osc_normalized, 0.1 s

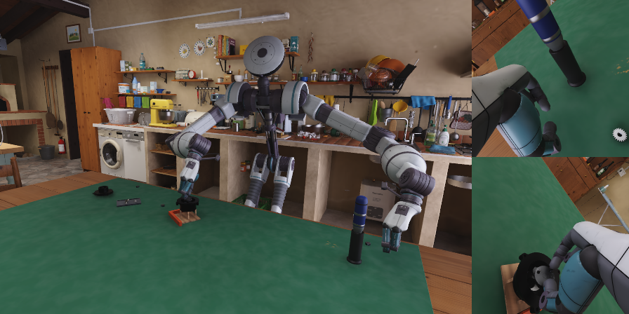R 762 -75 99, 8 -21 -97, 95 31 2, 11, tips 25 35 134, 26 77 136, 9 56 79. L 675 734 42, 0 0 -100, -97 26 0, 11, tips 24 -36 133, 26 -81 135, 8 -54 93. Base. Camera 1669 665 531, -86 -46 -21, -48 88 2

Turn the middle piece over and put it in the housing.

[-0.003, -0.002, -0.008, 0.000, 0.000, 0.000, 1.00, 0.000, 0.000, 0.000, 0.000, 0.000, 0.000, 0.000, 0.000, 0.000, 0.000, 0.000, 0.000, 0.000, 0.000, 0.000, 0.80, 0.000, 0.000, 0.000, 0.000, 0.000, 0.000, 0.000, 0.000, 0.000, 0.000, 0.000, 0.000]
